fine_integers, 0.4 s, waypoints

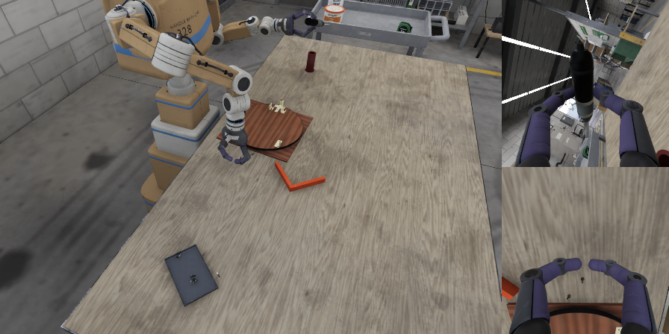R 412 -347 25, -2 -14 -99, -99 11 0, 9, tips 0 -13 130, 0 12 130. L 488 386 255, 96 -12 25, 18 -42 -89, 23, tips 0 18 145, 0 -22 146. Base. Camera 758 -1078 824, -25 65 -71, 93 36 1
41227,-34730,2544,20203,-22640,1359,866,0,-1324,13030,0,1202,13034,48767,38603,25455,-12446,9279,-17413,2349,0,1799,14515,0,-2210,14559,0,0,0

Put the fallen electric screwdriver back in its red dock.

41210,-34723,2554,20206,-22637,1344,848,0,-1328,13032,0,1222,13047,48790,39822,26083,-15715,5994,-18296,877,0,-539,13412,0,1173,12957,-1,6,0
